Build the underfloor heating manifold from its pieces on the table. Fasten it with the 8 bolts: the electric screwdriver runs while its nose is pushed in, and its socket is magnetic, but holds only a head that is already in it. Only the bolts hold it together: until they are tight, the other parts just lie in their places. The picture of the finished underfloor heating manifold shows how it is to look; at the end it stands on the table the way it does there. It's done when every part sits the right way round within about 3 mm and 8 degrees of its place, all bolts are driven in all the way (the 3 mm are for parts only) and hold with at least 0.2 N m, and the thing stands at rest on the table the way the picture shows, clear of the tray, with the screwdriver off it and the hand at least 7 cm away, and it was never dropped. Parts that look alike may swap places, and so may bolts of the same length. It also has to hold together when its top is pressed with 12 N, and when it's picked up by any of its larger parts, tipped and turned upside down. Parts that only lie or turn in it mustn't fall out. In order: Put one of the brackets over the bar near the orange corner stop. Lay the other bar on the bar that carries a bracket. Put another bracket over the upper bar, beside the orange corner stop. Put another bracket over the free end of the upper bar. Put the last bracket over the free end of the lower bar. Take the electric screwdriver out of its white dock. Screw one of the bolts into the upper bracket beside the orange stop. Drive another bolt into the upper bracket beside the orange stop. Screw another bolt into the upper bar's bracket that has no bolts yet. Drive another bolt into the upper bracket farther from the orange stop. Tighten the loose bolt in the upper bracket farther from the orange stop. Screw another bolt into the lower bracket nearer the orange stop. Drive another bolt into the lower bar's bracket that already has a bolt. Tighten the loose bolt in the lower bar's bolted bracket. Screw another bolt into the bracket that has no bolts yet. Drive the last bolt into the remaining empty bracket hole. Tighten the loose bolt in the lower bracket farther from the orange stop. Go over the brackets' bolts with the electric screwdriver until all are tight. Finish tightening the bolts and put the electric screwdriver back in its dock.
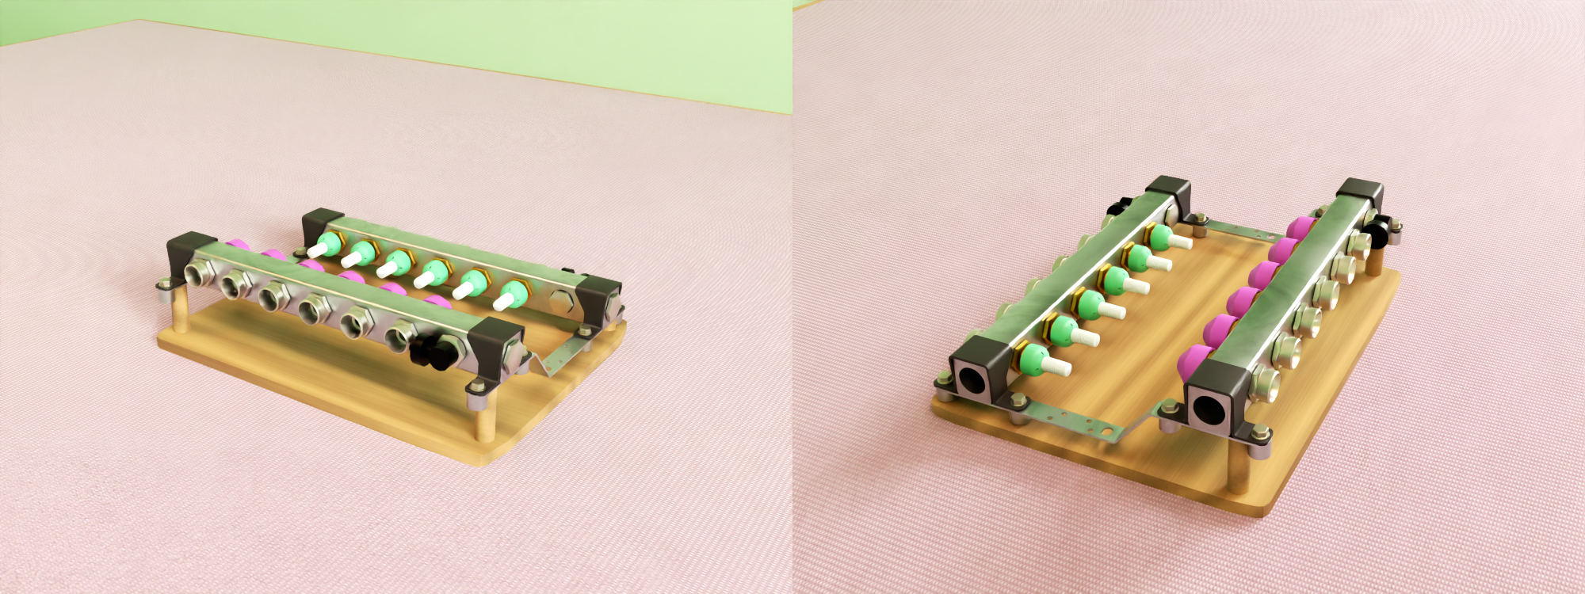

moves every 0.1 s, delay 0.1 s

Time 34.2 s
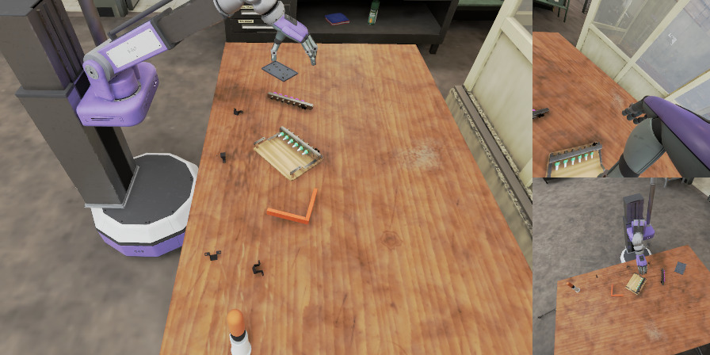C549 R519635487500600499600500498093t515490622i521603619m504605623r487605619l472601598e471597492

R499499500
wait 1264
Rm500498500
Ri498500500m500480500r500490503l500497501
Ri496500500m500457492r500466500l501481506
Ri495500499m502441473r502439482l505453501
Rm502455468r503442465l509439479
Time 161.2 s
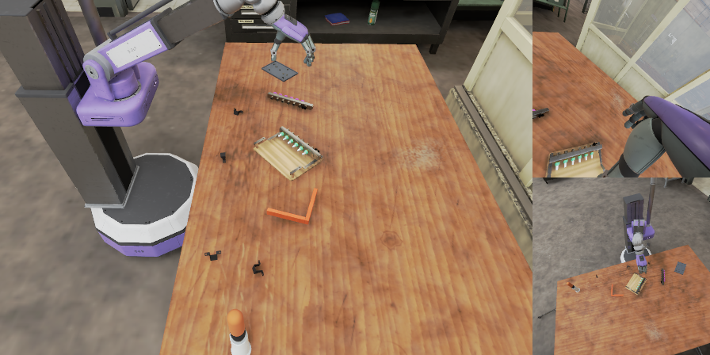C549 R519635487500600499600500498078t515490622i518603619m504562615r486570620l473581605e471597492

Rm502476477r505462460l509453470
Rr503486474l507478475
Rm500496493l503495489
Rr500499495
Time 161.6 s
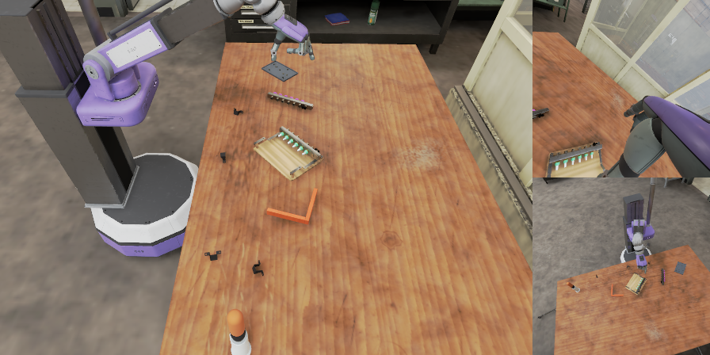C549 R519635487500600499600500498066t515490622i516603619m506538591r491532581l481534576e471597492

Rr500499497l501499498
R499498500l501499498
R499494500l501499497
R499487500
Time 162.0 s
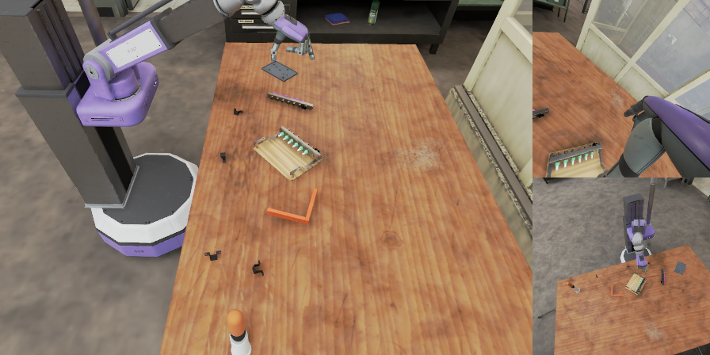C549 R519634487500600499600500498065t515490622i516603619m506537587r492531578l481533574e471596492

R499480500
R499474500l501500498e500474500
R499469500e499468500
R500465499e499464500
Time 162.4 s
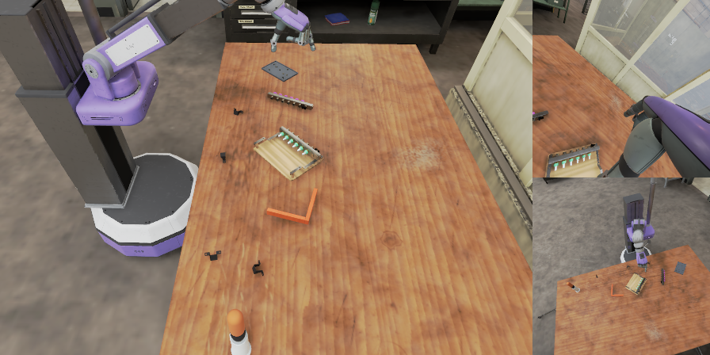C549 R519622487500600499600500498065t515490622i516603619m506537587r491531578l481532571e471586492

R500465499l501500500e499463500
R499464500e498462501
R499465500e497462501
R499468500e498464501
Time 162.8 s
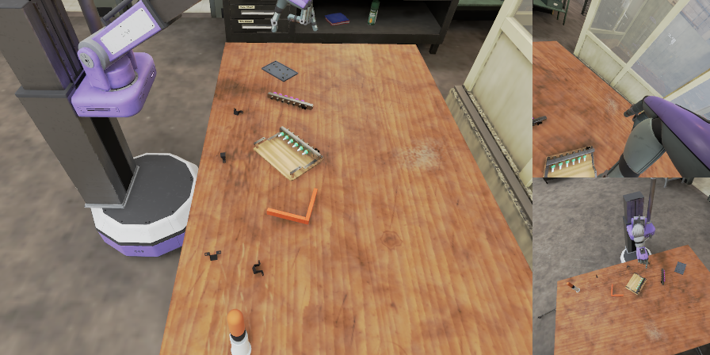C549 R519607487500600499600500498065t515490622i516603619m506537587r491531578l481532571e472572492

R499472500e497468501
R499477500e497472501
R499483500e497478501
R500490500e497486501
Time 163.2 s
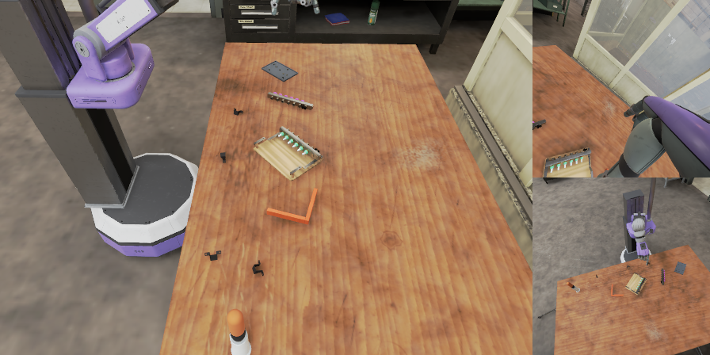C549 R519599487500600499600500498065t515490622i516603619m506537587r491531578l481532571e472563492

Re498492501
hold
hold
hold
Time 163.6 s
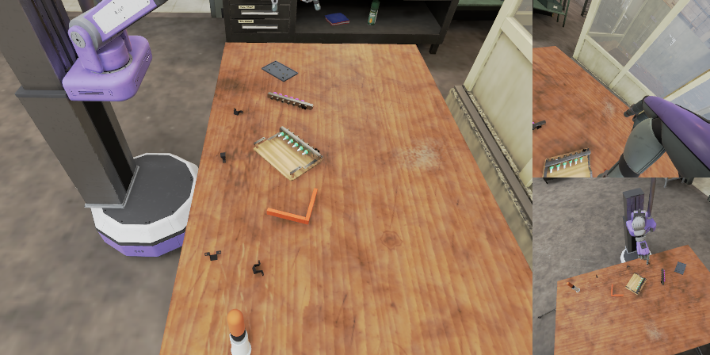C549 R519599487500600499600500498065t515490622i516603619m506537587r491531578l481532571e472562492

R499498499
hold
hold
hold
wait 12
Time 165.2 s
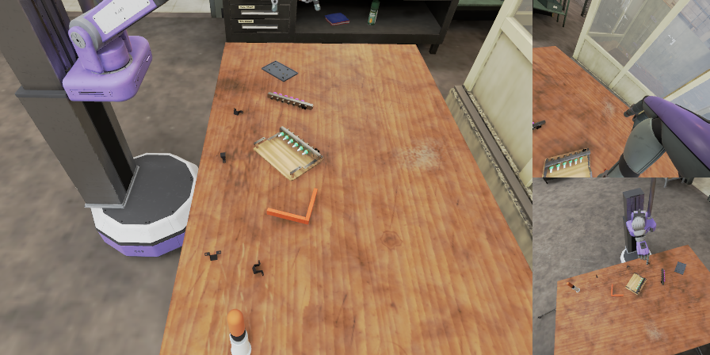C549 R519599487500600499600500498065t515490622i516603619m506537587r491531578l481532571e472561492

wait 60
R498501498t500503501i500498501l501500500
R497504495t500508502i500493502m501499498r500500498l501500498
R494510490499499500500t500519502i500483504m501498496r500499496l502499497
R490516483498499500500t501535500i501469503m501498496r500499496l502499496
R487522477497499500500t501534497i501469501m500498496r500499496l502499496
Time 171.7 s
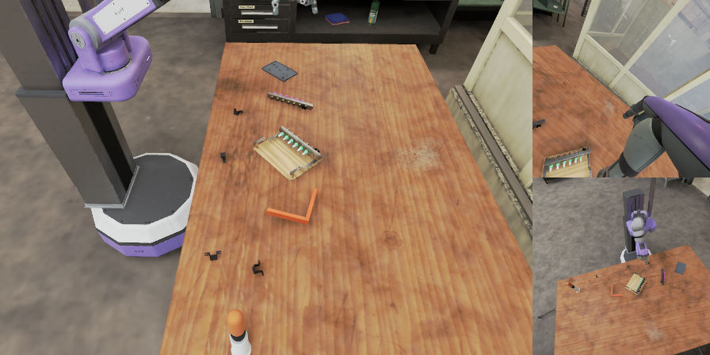C549 R518602484500600498600500499046t515503624i516592622m507535585r492531576l482532569e470565489

R485525473497499499500t500493498i499507499m500501503r500501503l500501502
R484527471497499499500t499484498i498515499r500501503l500501502
R484528470497499500500i499516499m500501503
R486528470496499500500t500500499i500498500m500501501r500500501l500501502
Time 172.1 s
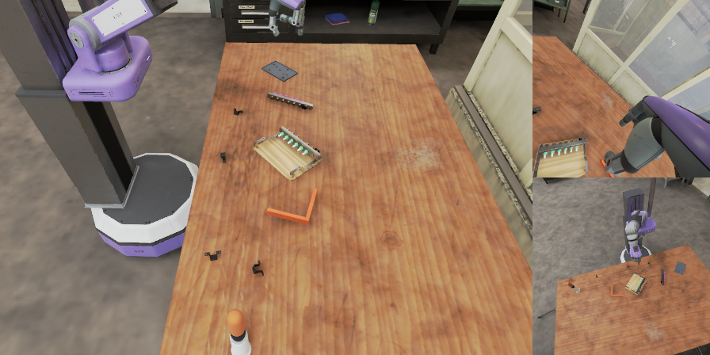C549 R512612473501600495600499500038t515509622i515587622m507536586r492531577l482532568e464575481

R486528471496498500500l500501502
R486527471496498500500t500500501i500491501
R485528470497499500500t500501500
R484529470497499500500t500504500i500492500
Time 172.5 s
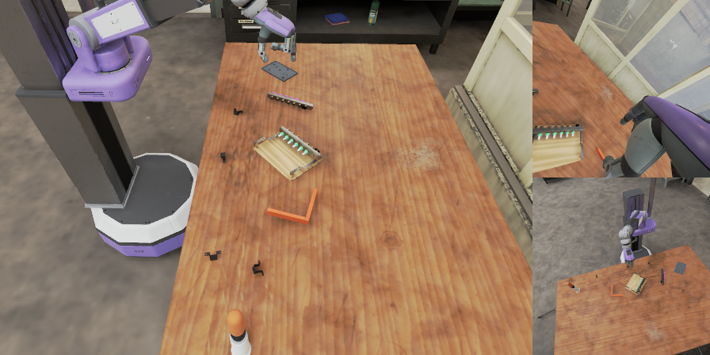C549 R507624460501599490600499503035t515509622i515581623m507536586r492531578l482532570e459585472

R483531469496499500500t500509500i500496500
R482532467496498499500t500510500i500494500
R481534465496498499500t500509500
R480534464496499500500t500507500i500495500
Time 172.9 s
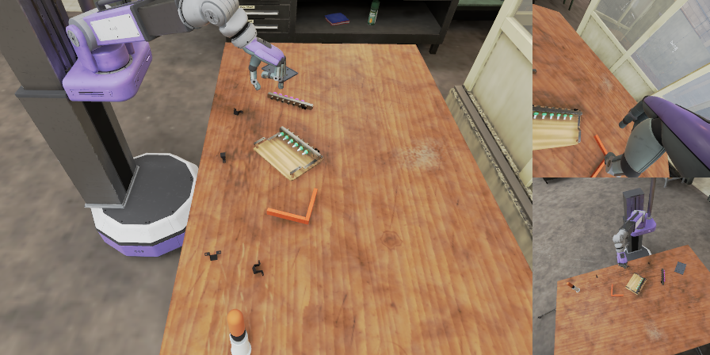C549 R500637447502599485600498505022t515518622i515575623m507536586r492531578l482533570e452597462

R481534463495499500500t500506500i500494500
R481534463495498500500t500502500i500495500
R479535463495498500500t500504500
R479535464496498500500t500504499i500495500
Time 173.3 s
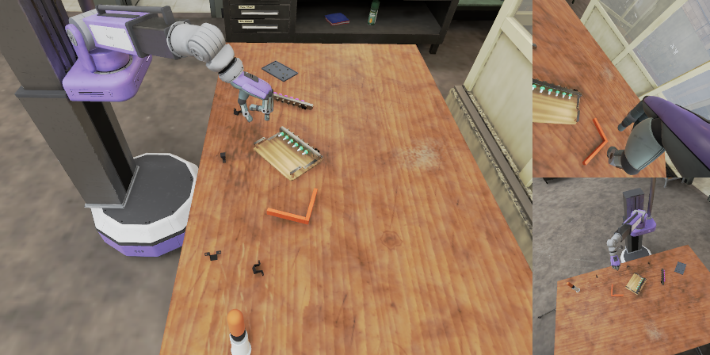C549 R493652431503598479600499508013t515524622i515568623m507536587r492531578l482533570e445610451

R480536464496499499500t501511497i501488498m500499497r500499497l501499498
R481535465496499499500t500502500i499500500m499500500r499500500l500500501
R480534466495499500500
R478534465495498500500i499507501
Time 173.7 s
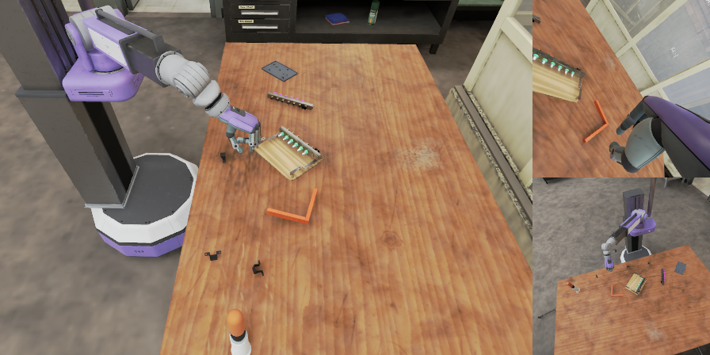C549 R485667416504597474599498510004t516531621i516563622m506536585r491531577l482532569e438623440

R478534465495498500500m500500501
R478535464496498500500i500501500
R479535464496499500500
R479535465496499500500
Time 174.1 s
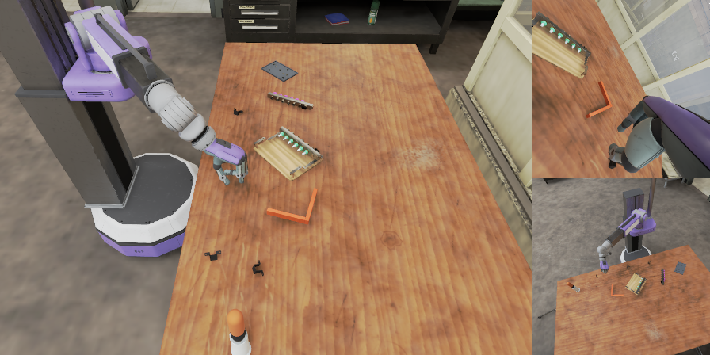C549 R476682401505595469599499513008t515528622i515567623m506536587r491531578l482532571e431635428

R478534466495498500500
R478534465495498500500
R478534465495499500500
R480533469496499500500
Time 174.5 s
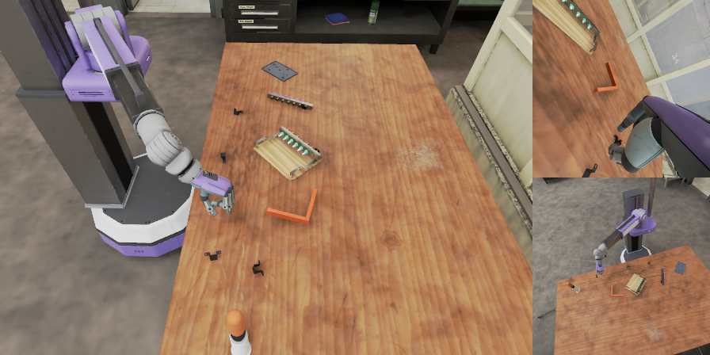C549 R467696386507593463599499516008t515528622i515567623m506536587r491531579l482532571e424648417

R484530476497499500500
R490523485498499500500
R495517494
R498509499
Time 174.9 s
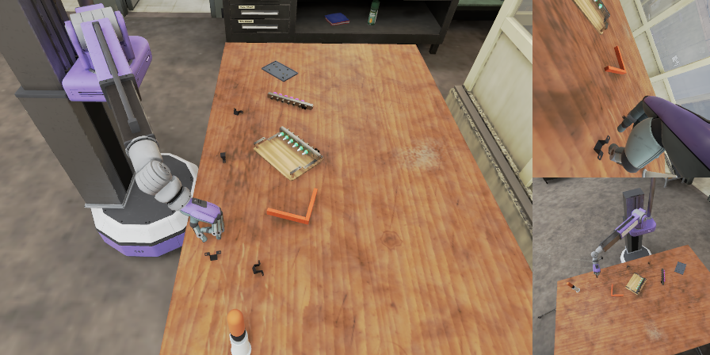C549 R462708377508591460598499517008t515528622i515567623m506536587r491531579l482532571e420658410

R499504501
hold
hold
R500499501
hold
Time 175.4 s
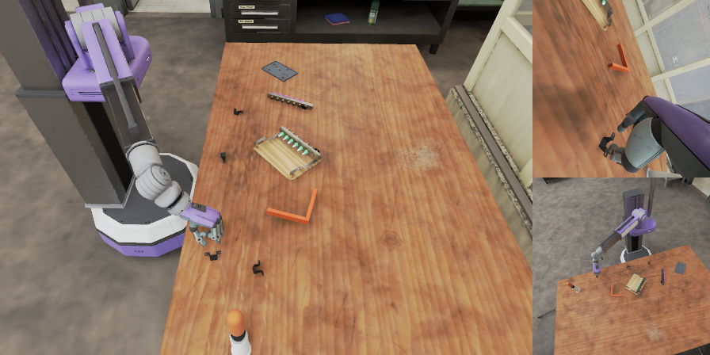C549 R462710377507591460599500517008t515528622i515567623m506536587r491531579l482532571e420659410

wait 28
R500501501
R499505501
R500511500
R500515499
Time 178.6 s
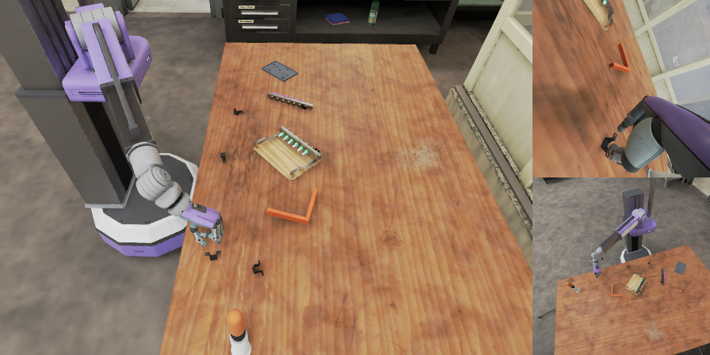C549 R461712377507591460598500517008t515528622i515567623m506536587r491531579l482532571e420661410

R501516499
R501513498
R501508496
R501502494
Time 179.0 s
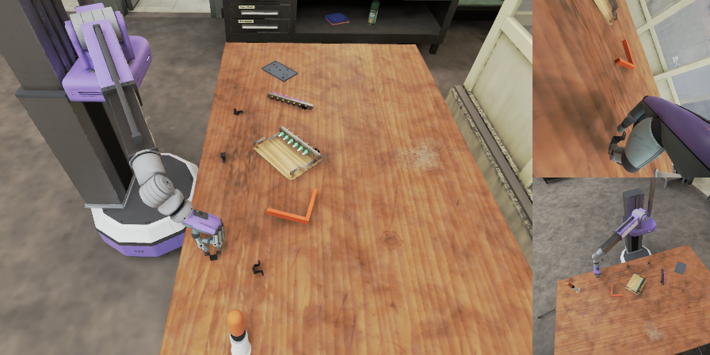C549 R462718375507591460598500517008t515528622i515567623m506536587r491531579l482532571e421666409

R501498494
R501496494
R500495494
R501495494
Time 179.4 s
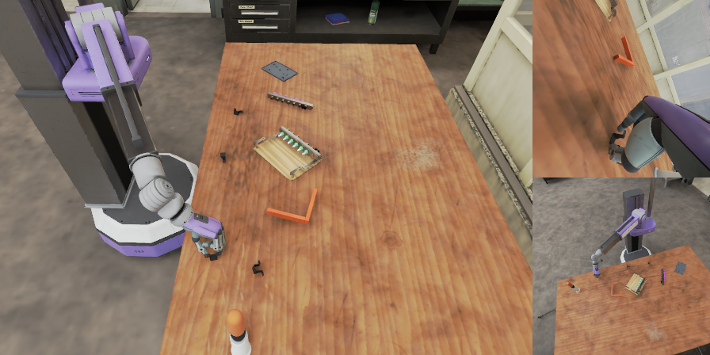C549 R462717373507591460599500517008t515528622i515567623m506536587r491531579l482532571e421665406

R501496494
R502497494
R501497494
R501497494
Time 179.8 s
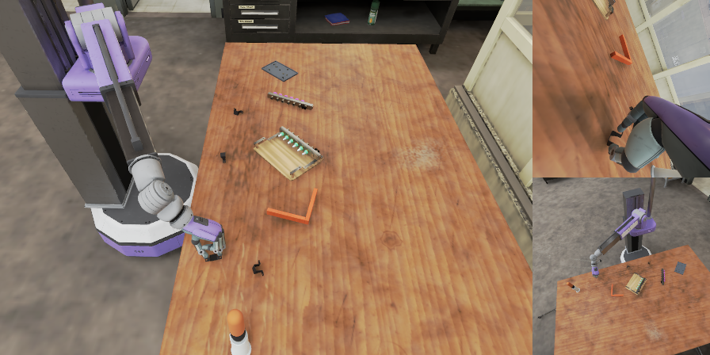C549 R463716370507591460598500517008t515528622i515567623m506536587r491531579l482532571e422664404

R500493495
R500486498
R500482501
R500484501
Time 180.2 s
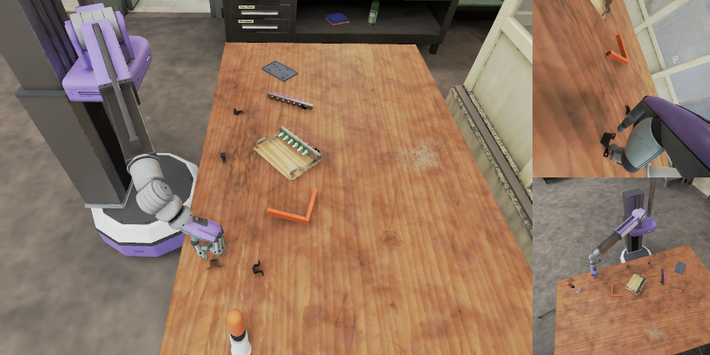C549 R463711368507591460599500517008t515528622i515567623m506536587r491531579l482532571e422660402

R500489501
R500495501
R500498501
hold
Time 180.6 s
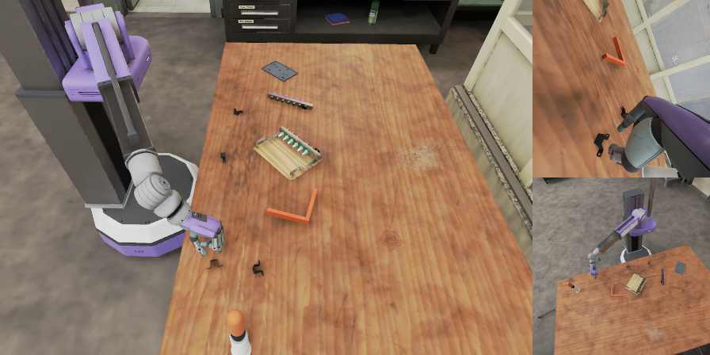C549 R463709369507591460599500517008t515528622i515567623m506536587r491531579l482532571e422658403

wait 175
R500497501
R500493501
R501487500501501499500t500499500
R503482499502504498500
R505481498505508497500t500498500i500501500
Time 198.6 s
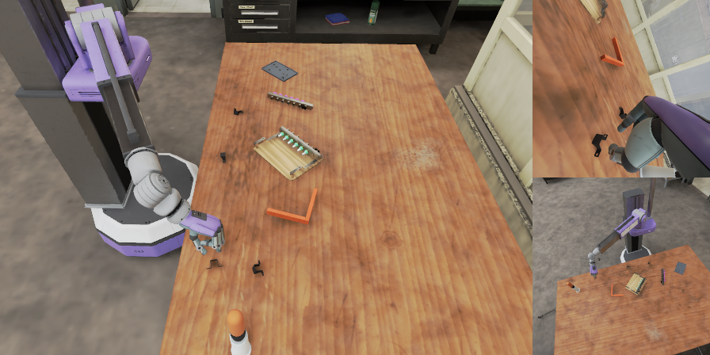C549 R463706368508592461599499516009t515528622i515567623m506536587r491531579l482532571e422655402

R509489497508511495500t500499500
R511497496510513494500t500498500i500502500
R512502496511515493500
R511502496511515493500t500498500i500503500
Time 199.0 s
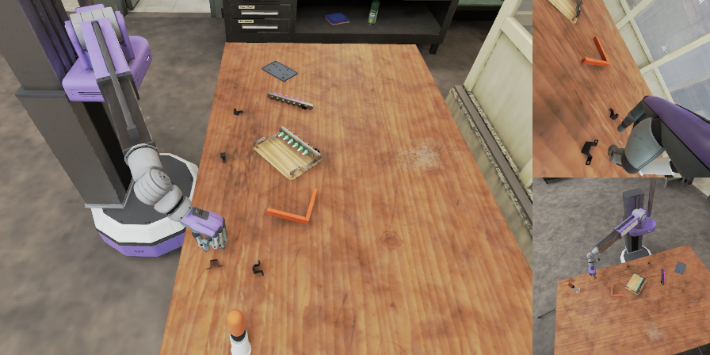C549 R467702367508595471600491499011t515526622i515568623m506536587r491531579l482532571e425654400

R511502496510515493500i500502500
R510501496510515493500i500502500
R510501497511515493500t500499500
R510501497511515493500
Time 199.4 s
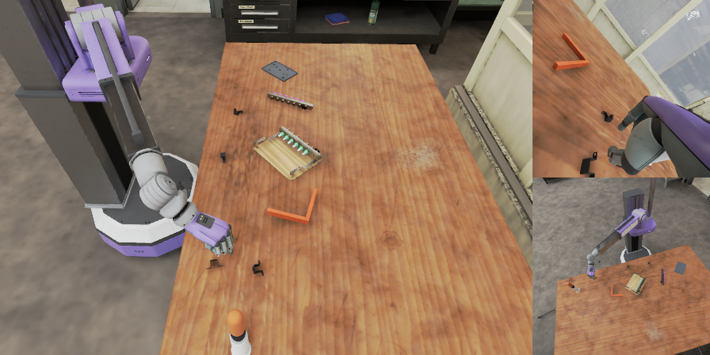C549 R472703366513598484596483476013t515525622i515570623m506536587r491531579l482532571e427656399

R511501497510515494500
R511501497510515494500
R511501497510514493500
R511501497510514493500t500499500
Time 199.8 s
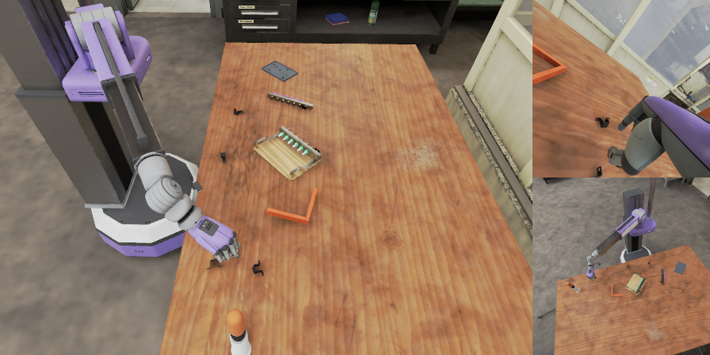C549 R477704365519598496586481453014t515524622i515570623m506536587r491531579l482532571e430658398

R510502497511515493500
R510502497511515493500
R510502497511515494500
R510502497510515494500
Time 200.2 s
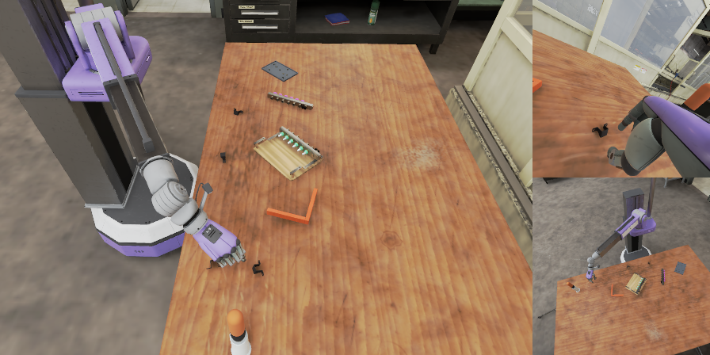C549 R482705363530595507571483431015t515524622i515570623m506536587r491531579l482532571e433660398

R510502498510515493500
R510503498510515493500
R511503498510515494500
R511502498511515494500
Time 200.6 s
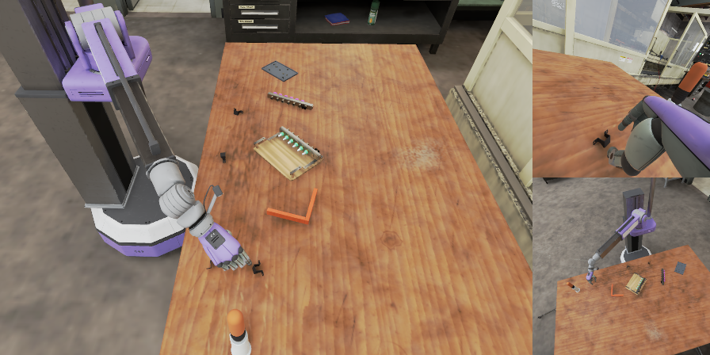C549 R486707362540591513555488417015t515524622i515570623m506536587r491531579l482532571e436663398

R510502497511515493500
R509504497510514493500
R509508498508512495500
R507512499506509496500
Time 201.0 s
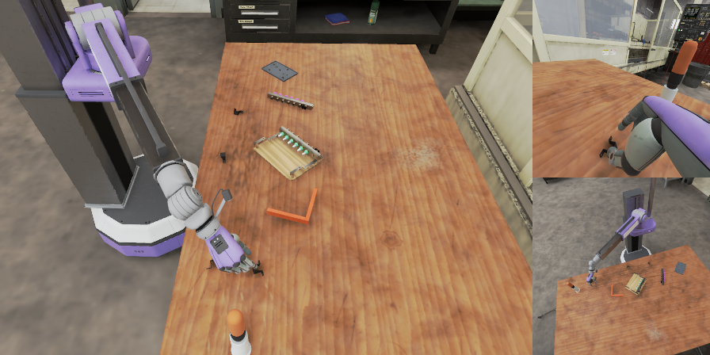C549 R491708361551584517536497407015t515524622i515570623m506536587r491531579l482532571e440665399

R504513500504505498500
R501510501501502499500
R500504501
hold
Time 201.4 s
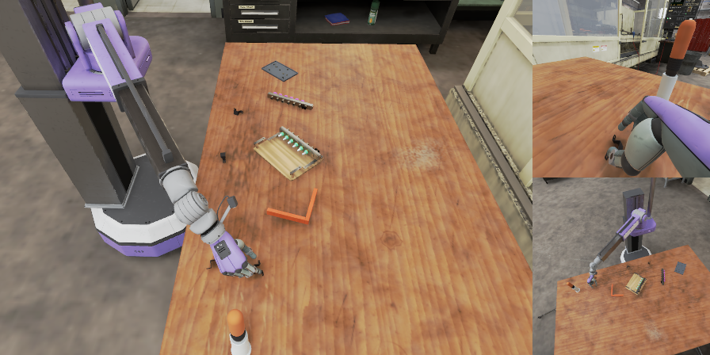C549 R493713361554582517530500405015t515524622i515570623m506536587r491531579l482532571e441669399

hold
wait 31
R499502501
R499505501
R499509501
